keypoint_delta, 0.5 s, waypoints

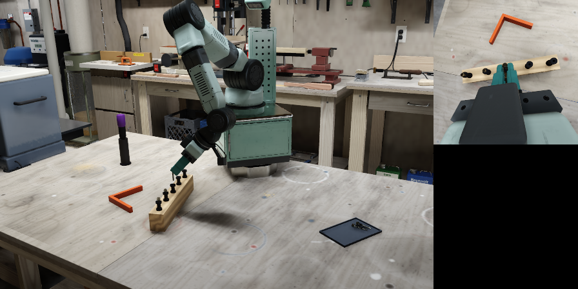R -143 490 1271, -66 74 16, 22 -1 97, 11. Camera 627, -1 31 95, 100 3 0

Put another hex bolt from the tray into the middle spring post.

R497507499501500510497500489
